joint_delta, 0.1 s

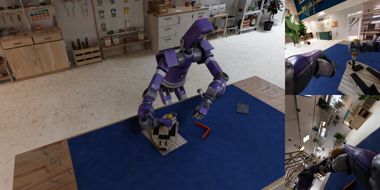R joints 58 47 0 45 137 -93 -4, 507 -379 239, -15 98 10, 99 15 9, 0, tips 36 63 103, 20 35 71, 5 34 70, -9 31 65. L joints 95 -4 -69 65 66 -44 29, 550 -267 190, -19 -50 -84, -77 61 -18, 0, tips 35 -65 102, 21 -42 64, 5 -40 64, -10 -38 58. Torso joints 408. Base. Camera 1391 -1013 1104, -77 34 -54, 44 90 -5

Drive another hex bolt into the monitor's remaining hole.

R499502501507499503507500t498502499i501508486m500509488r499511490 L500501500501499500501500t500499500i500500501m500500500r500500501 B500500500
